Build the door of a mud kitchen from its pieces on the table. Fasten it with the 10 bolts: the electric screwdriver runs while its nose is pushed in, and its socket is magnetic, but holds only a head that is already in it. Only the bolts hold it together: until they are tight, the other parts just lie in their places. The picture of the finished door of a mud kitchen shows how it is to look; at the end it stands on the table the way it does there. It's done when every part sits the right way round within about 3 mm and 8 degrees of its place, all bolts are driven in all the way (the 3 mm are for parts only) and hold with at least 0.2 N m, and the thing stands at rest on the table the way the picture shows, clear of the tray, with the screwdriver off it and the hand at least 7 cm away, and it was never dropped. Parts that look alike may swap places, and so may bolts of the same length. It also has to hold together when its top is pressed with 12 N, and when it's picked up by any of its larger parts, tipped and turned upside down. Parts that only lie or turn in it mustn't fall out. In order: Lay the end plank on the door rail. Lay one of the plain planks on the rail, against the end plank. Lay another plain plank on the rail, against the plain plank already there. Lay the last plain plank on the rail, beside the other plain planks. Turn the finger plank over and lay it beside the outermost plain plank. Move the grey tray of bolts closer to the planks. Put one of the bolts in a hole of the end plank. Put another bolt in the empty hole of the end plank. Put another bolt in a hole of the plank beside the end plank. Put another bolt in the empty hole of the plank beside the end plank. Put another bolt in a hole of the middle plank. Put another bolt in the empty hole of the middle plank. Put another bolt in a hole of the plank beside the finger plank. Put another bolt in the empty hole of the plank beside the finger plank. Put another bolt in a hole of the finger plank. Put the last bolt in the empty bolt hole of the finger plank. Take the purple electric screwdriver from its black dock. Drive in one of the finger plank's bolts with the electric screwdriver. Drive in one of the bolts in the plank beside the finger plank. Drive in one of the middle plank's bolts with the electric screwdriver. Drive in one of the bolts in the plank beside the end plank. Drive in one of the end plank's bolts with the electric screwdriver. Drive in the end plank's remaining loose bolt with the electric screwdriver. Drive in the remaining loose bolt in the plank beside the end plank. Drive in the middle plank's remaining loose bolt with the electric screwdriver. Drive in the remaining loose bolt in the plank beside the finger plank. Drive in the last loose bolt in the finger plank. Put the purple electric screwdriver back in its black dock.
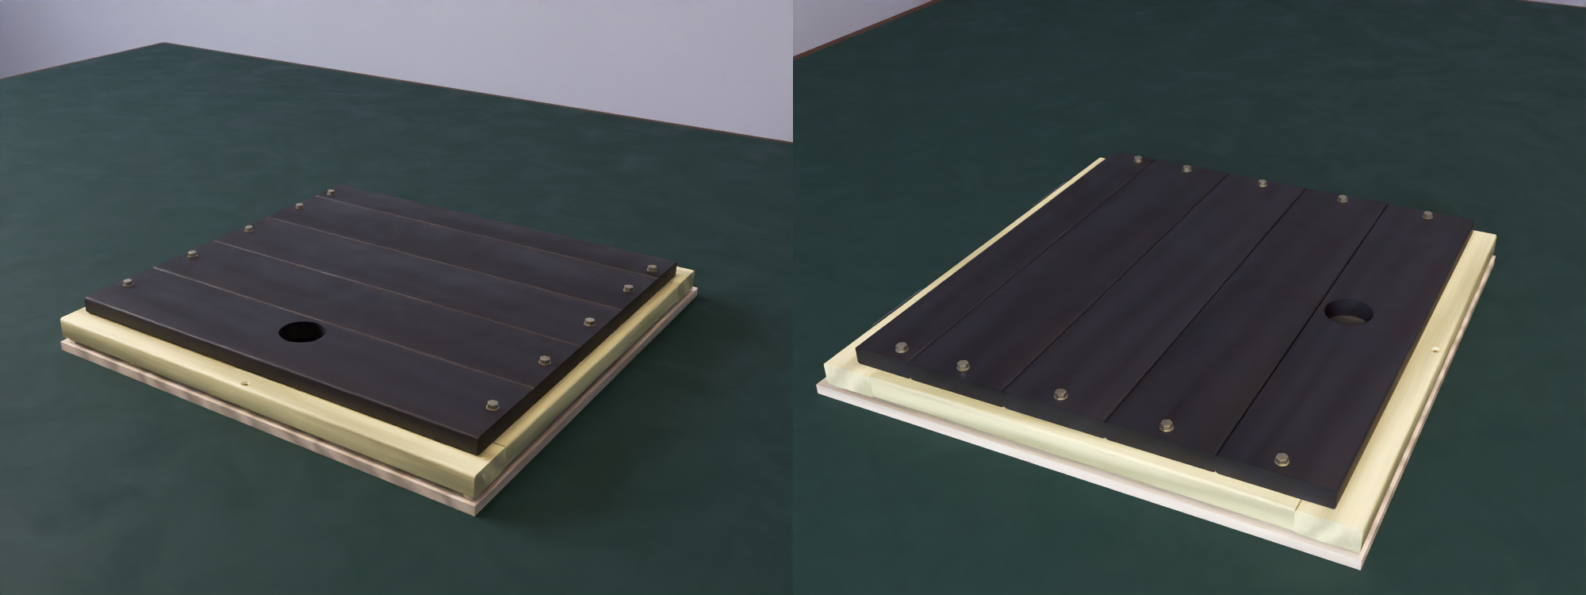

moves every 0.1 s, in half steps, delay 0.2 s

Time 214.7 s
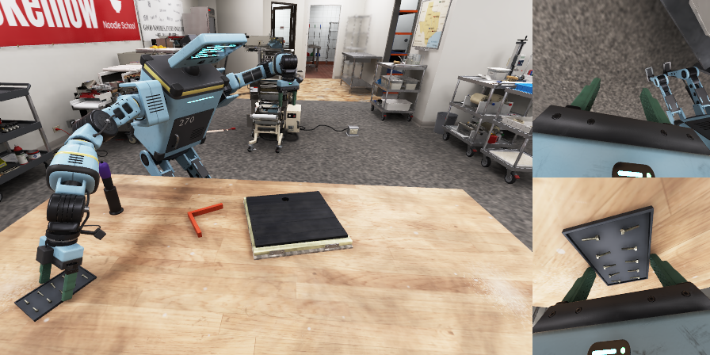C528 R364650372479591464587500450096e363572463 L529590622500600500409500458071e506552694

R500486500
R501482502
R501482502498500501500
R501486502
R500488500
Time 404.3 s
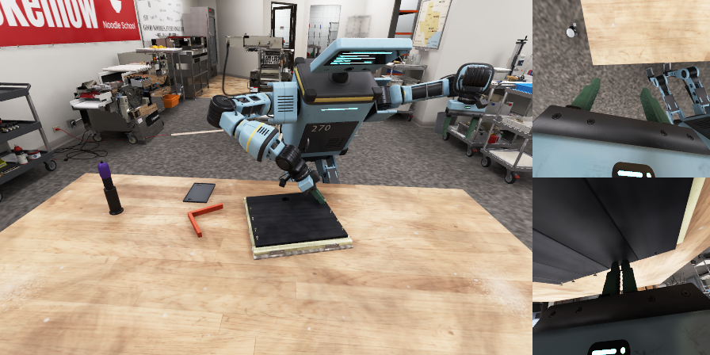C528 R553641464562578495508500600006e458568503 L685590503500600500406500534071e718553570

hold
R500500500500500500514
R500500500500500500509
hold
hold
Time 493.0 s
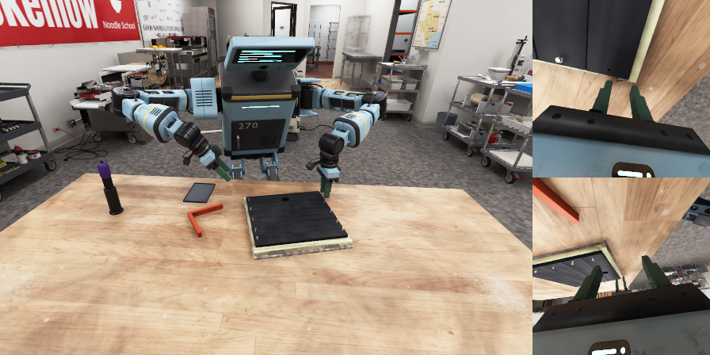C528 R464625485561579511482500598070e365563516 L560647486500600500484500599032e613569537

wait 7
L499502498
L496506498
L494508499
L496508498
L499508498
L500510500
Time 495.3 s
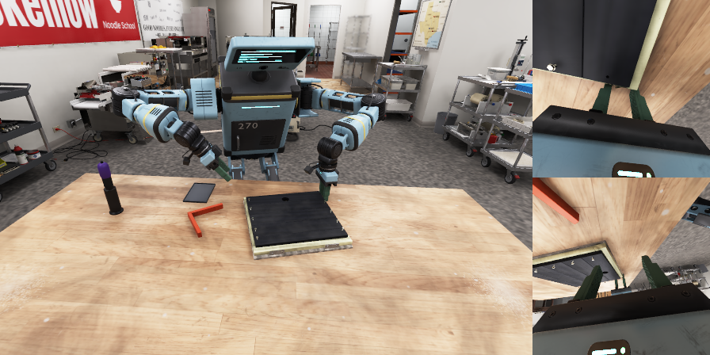C528 R464625485561579511482500598070e365563516 L559651486500600500484500599032e612571536

hold
L500500500500500500497
hold
L500500500500500500497
hold
L500500500500500500497
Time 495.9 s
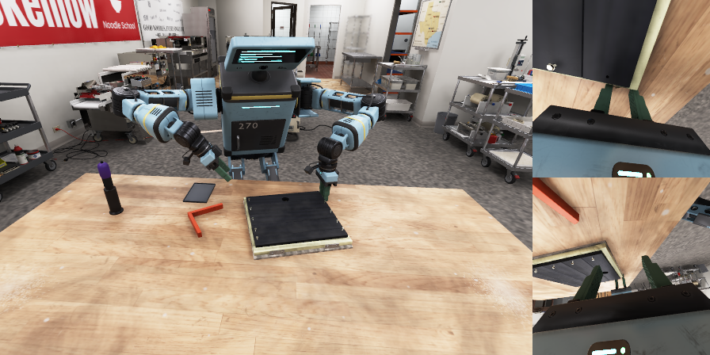C528 R464625485561579511482500598070e365563516 L559651486500600500484500599029e612571536

hold
L500500500500500500497
hold
L500500500500500500497
hold
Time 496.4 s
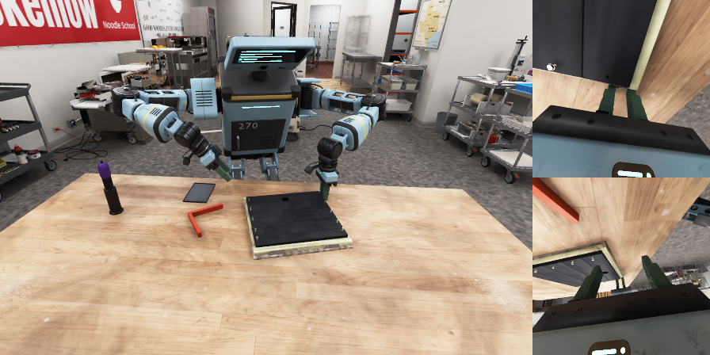C528 R464625485561579511482500598070e365563516 L559651486500600500484500599020e612571536

L500500500500500500497
hold
L500500500500500500497
hold
L500500500500500500497
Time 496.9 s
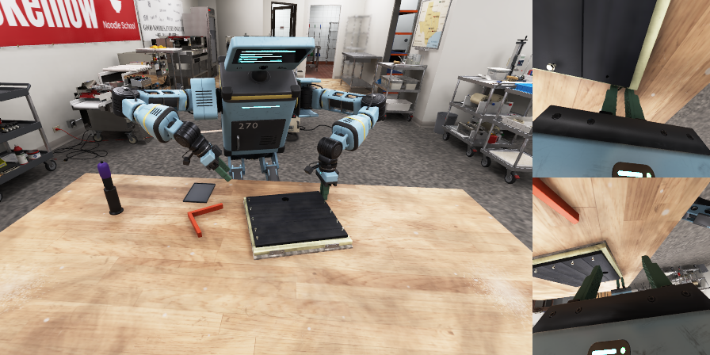C528 R464625485561579511482500598070e365563516 L559651486500600500484500599014e612571536

hold
L500500500500500500497
hold
hold
hold
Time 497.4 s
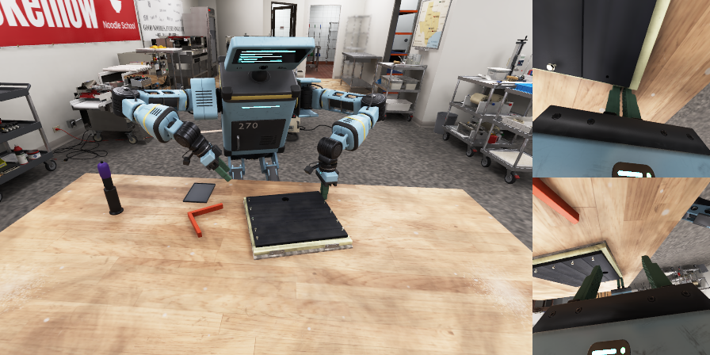C528 R464625485561579511482500598070e365563516 L559651486500600500484500599006e612571536

hold
hold
hold
hold
hold
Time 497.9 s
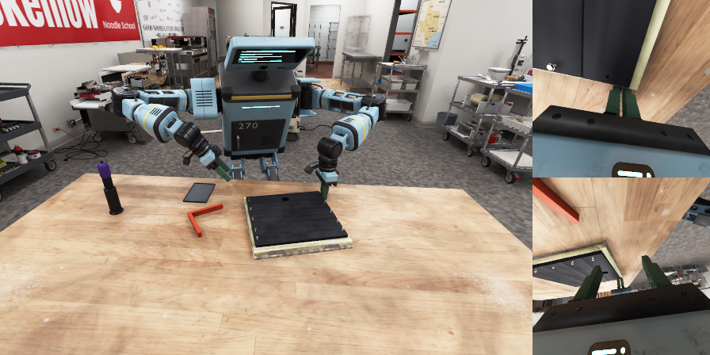C528 R464625485561579511482500598070e365563516 L559651486500600500484500599006e612571536

hold
hold
hold
hold
hold
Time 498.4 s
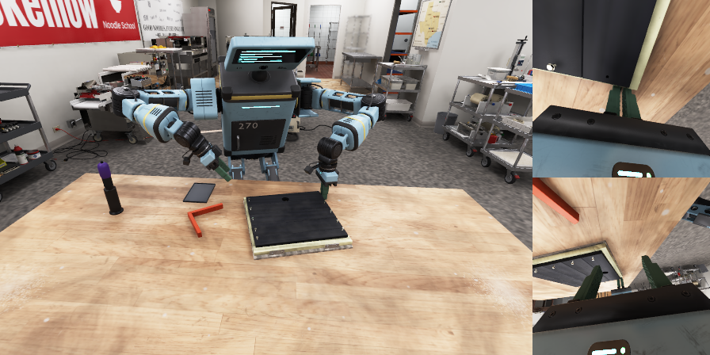C528 R464625485561579511482500598070e365563516 L559651486500600500484500599006e612571536

hold
hold
hold
hold
hold
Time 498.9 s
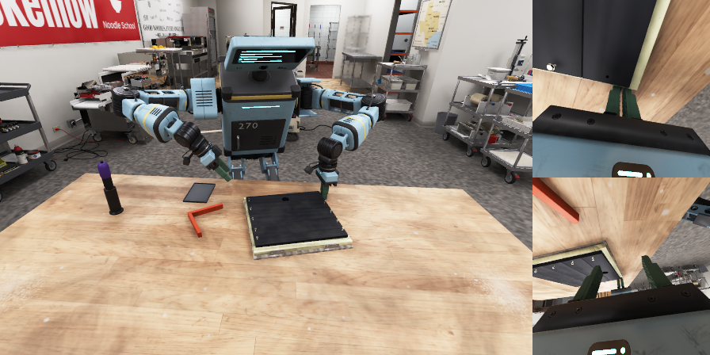C528 R464625485561579511482500598070e365563516 L559651486500600500484500599006e612571536

hold
hold
hold
hold
hold
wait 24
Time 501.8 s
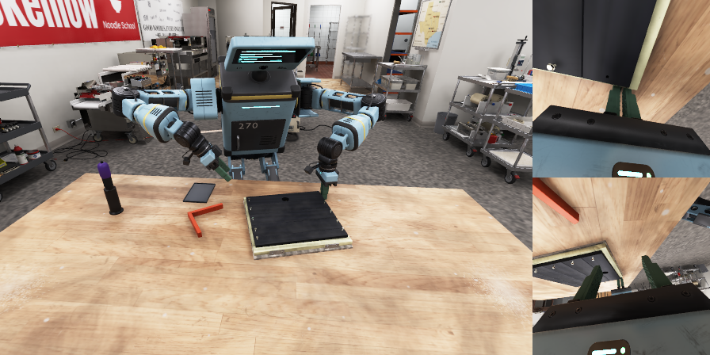C528 R464625485561579511482500598070e365563516 L559651486500600500484500599006e612571536

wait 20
L503500500
L506500501
L510498500
L516494501
L524492502500502500500
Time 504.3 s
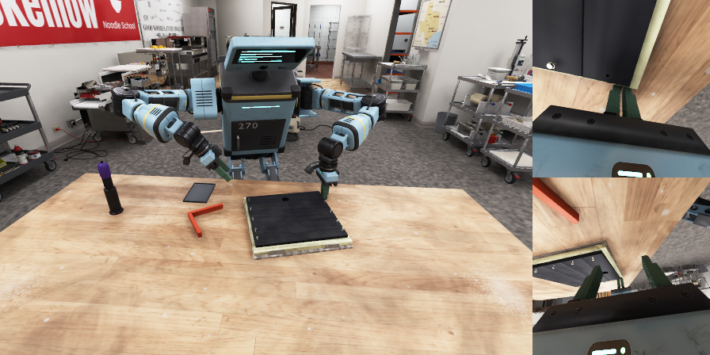C528 R464625485561579511482500598070e365563516 L559651486500600500484500599006e612571536

L532492503500504500500
L538492501500508500500
L540492497500516500500
L538494491500524500500
L538498487500530500500
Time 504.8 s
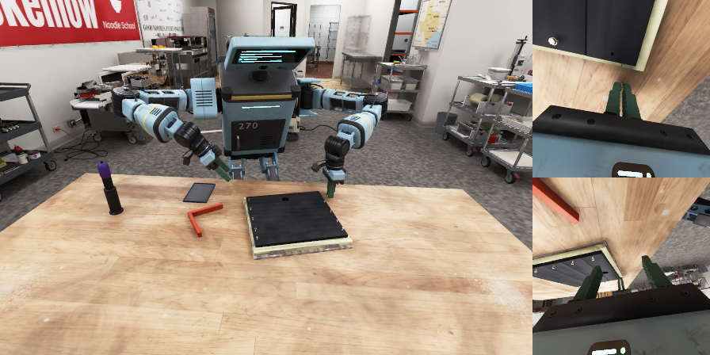C528 R464625485561579511482500598070e365563516 L566649486500600500487500599006e616570541

L535500483500534500500
L533500480500536500500
L532500479500538500500
L532502479499538498500e499496498
L533502480499538498500
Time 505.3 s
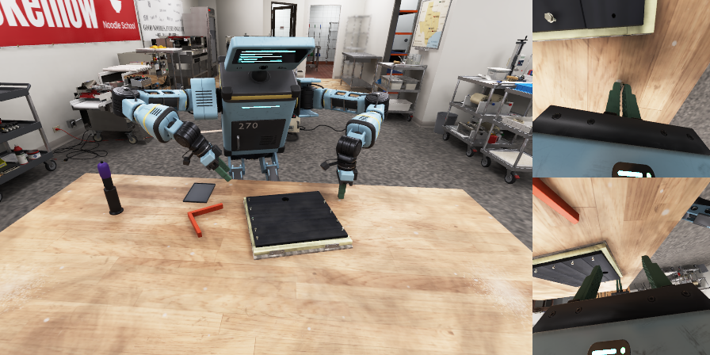C528 R464625485561579511482500598070e365563516 L576648482499600500516500599006e618571543

L530500480500536500500
L527502482500532500500
L522502486500526500500
L517502490500520500500
L510500493500514500500
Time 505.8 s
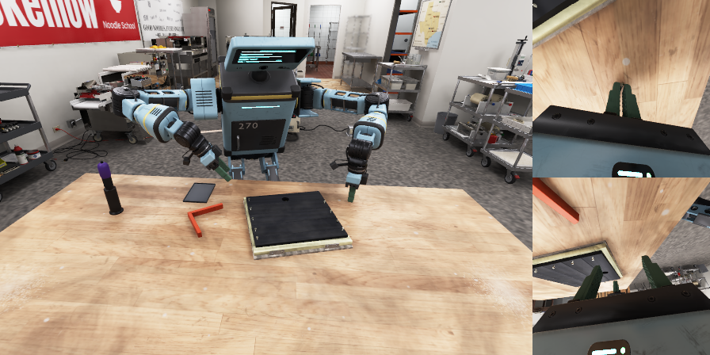C528 R464625485561579511482500598070e365563516 L585649477500600500548500588006e618571543

L505500496
L502500499
hold
hold
hold
hold
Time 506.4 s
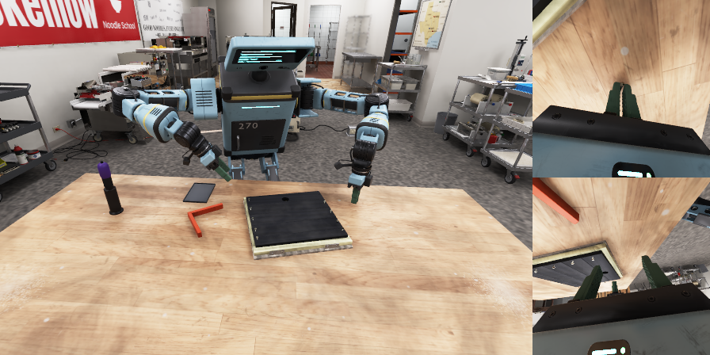C528 R464625485561579511482500598070e365563516 L587649475500600500557500582006e618572543

L500504500
L500508500
L500510500
L500510500
L500510500
L500508500
L500500500
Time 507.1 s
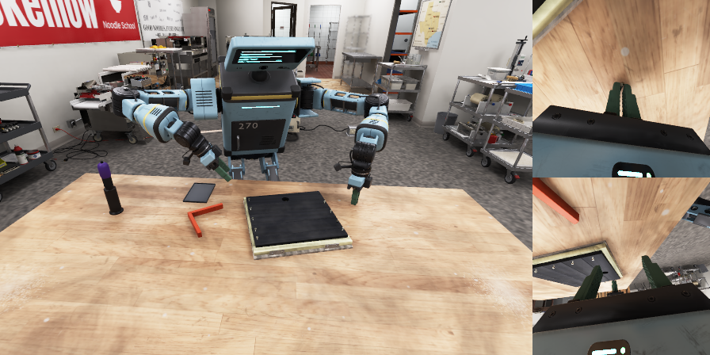C528 R464625485561579511482500598070e365563516 L587651475500600500557500582006e618572543

hold
hold
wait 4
L500500500500500500514
hold
hold
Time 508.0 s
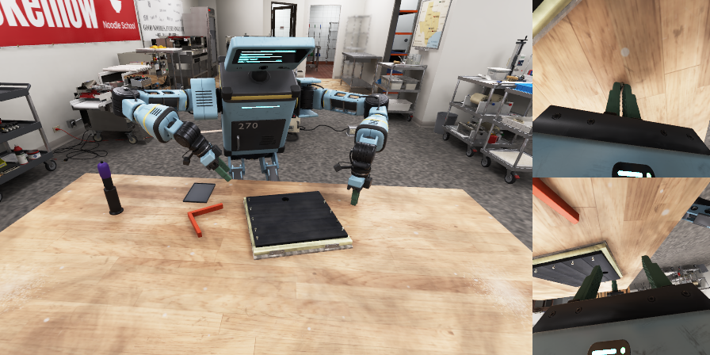C528 R464625485561579511482500598070e365563516 L587651475500600500557500582006e618573543

hold
hold
L500496500
L502490499
L502478499
L500470500499496498500
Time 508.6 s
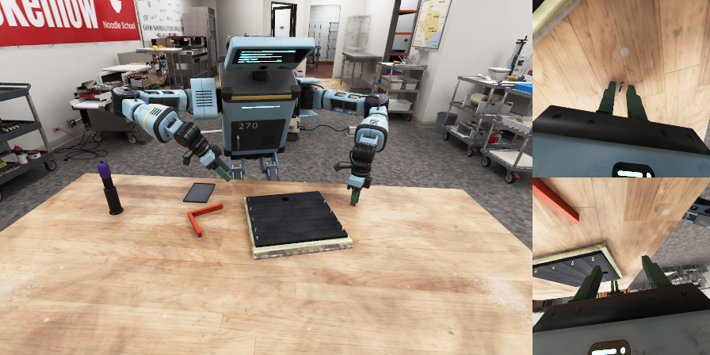C528 R464625485561579511482500598070e365563516 L587650475500600500557500582020e618572543

L498466501498488497500
L500466500496478495500
L502470499495468494500
L500476500492458493500
L500486500490450493500
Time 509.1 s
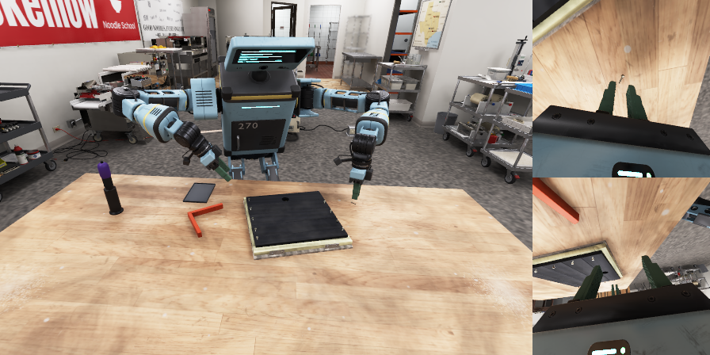C528 R464625485561579511482500598070e365563516 L587642475503600498546501589020e619569544

L500496500487444492505
L500500500487440492500e500490500
Re500500500 L500500500485440494500
L500498500484440495500
L500496497481440494500
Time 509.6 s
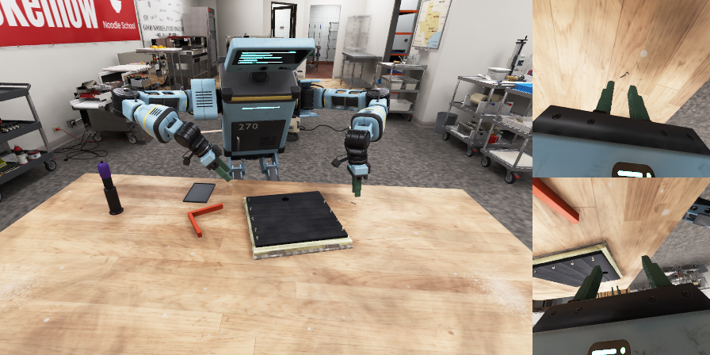C528 R464625485561579511482500598070e365564516 L587640475512599491498509600025e619566545

L501504502481442494500
L500500500479442496500
L500500500477442500503
L498500501476442501500
L500500500474442499496
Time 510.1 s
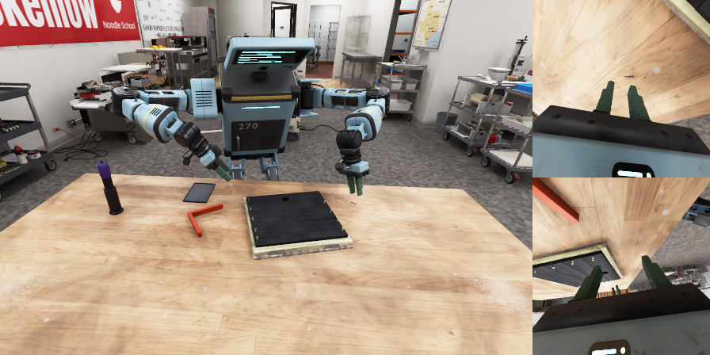C528 R464625485561579511482500598070e365563516 L587640475524596483448528581026e619566544

L500498500474444499500
L500500500473446500500
L500500500471446502500
L500500500468446504500e496506495
L500500500468446504500
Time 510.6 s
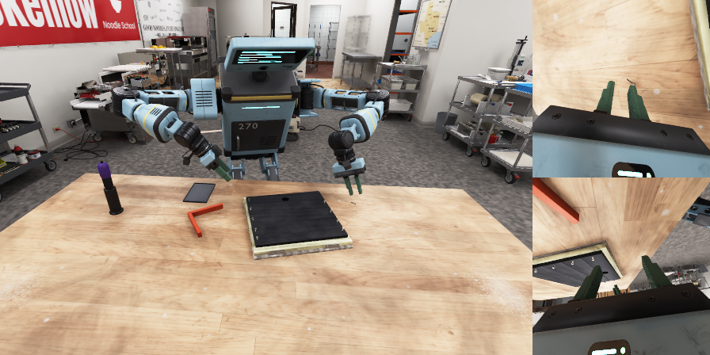C528 R464625485561579511482500598070e365563516 L587640475535590475416542535024e618568544

L500500500466446505500
L498500501466448505500
L500498500465450507500
L499498498463450508500
L500500500462450509500
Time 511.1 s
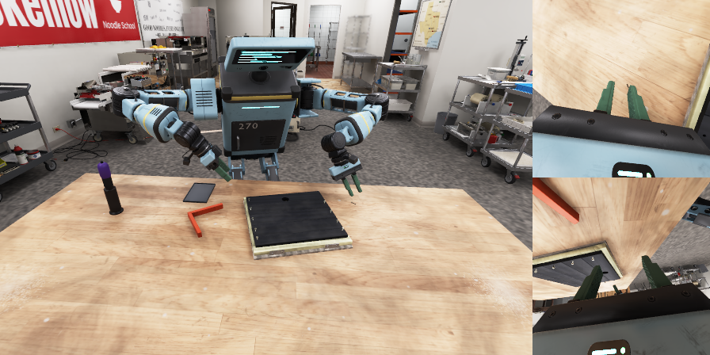C528 R464625485561579511482500598070e365563516 L587639475545583468411539477024e618571543

L500500500462454509500e495514494
L500502500463456508500
L500504500464460509500
L498512501470468507500
L498520501476474505500
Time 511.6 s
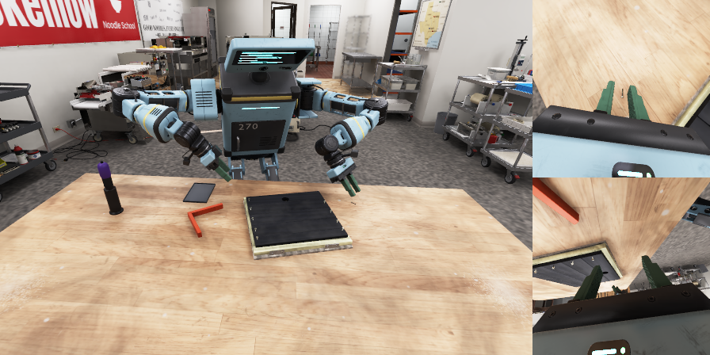C528 R464625485561579511482500598070e365563516 L587639475554575462429516431024e617576541

L499522498484484505500
L500520500491490502500
L501518502
L500512500
L500506500
